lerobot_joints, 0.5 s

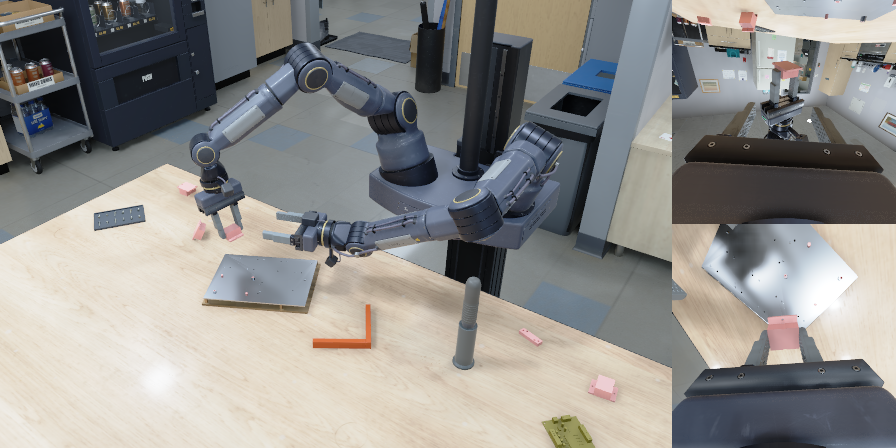R joints 0 53 -42 69 24 67 69, 540 -377 132, -6 17 -98, 96 -26 -11, 40. L joints 3 90 40 88 -61 -33 -25, 497 -262 164, 34 -94 0, 94 34 0, 80. Torso joints 535. Base. Camera 1430 651 1007, -66 -51 -54, -60 80 -2
{"right_j1.pos": -0.4, "right_j2.pos": 53.1, "right_j3.pos": -42.3, "right_j4.pos": 68.8, "right_j5.pos": 24.4, "right_j6.pos": 66.6, "right_j7.pos": 68.9, "right_grip.pos": 36, "left_j1.pos": 3.0, "left_j2.pos": 89.9, "left_j3.pos": 40.3, "left_j4.pos": 88.2, "left_j5.pos": -60.7, "left_j6.pos": -33.3, "left_j7.pos": -25.2, "left_grip.pos": 73, "t1.pos": 535.0, "forward.pos": 0.0, "left.pos": 0.0, "turn_left.pos": 0.0}

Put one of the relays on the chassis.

{"right_j1.pos": -7.1, "right_j2.pos": 58.5, "right_j3.pos": -51.9, "right_j4.pos": 74.3, "right_j5.pos": 31.0, "right_j6.pos": 55.8, "right_j7.pos": 104.3, "right_grip.pos": 27, "left_j1.pos": 3.0, "left_j2.pos": 89.8, "left_j3.pos": 40.3, "left_j4.pos": 88.4, "left_j5.pos": -60.6, "left_j6.pos": -33.3, "left_j7.pos": -25.4, "left_grip.pos": 73, "t1.pos": 535.0, "forward.pos": 0.0, "left.pos": 0.0, "turn_left.pos": 0.0}
